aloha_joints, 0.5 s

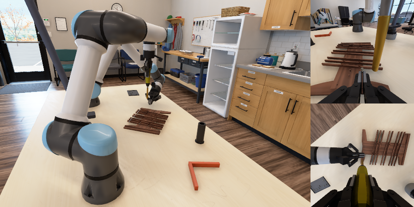R joints 46 28 65 93 89 80, 445 171 274, -2 0 -100, -57 -82 1, 29. L joints -5 30 106 79 50 22, 466 166 66, -58 -70 -41, -77 64 -1, 2. Camera 39 -926 521, 36 85 -37, 92 -38 3
[-0.091, 0.520, 1.858, 1.373, 0.864, 0.388, 0.02, 0.794, 0.497, 1.130, 1.617, 1.548, 1.404, 0.33]

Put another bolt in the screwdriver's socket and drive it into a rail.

[-0.171, 0.582, 1.770, 1.265, 0.924, 0.305, 0.00, 0.768, 0.587, 0.978, 1.559, 1.543, 1.378, 0.22]
